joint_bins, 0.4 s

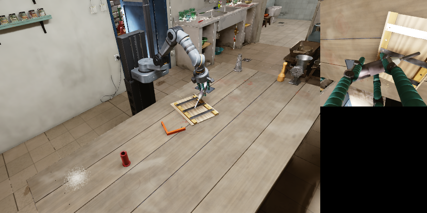R joints -13 17 33 100 7 64 104, 576 115 896, -5 35 -94, 62 -72 -30, 52. Torso joints 704. Base. Camera 1296 -893 1657, -64 51 -58, 67 73 -10

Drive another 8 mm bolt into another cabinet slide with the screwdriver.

138 137 129 132 103 112 131 25 128 128 128 128
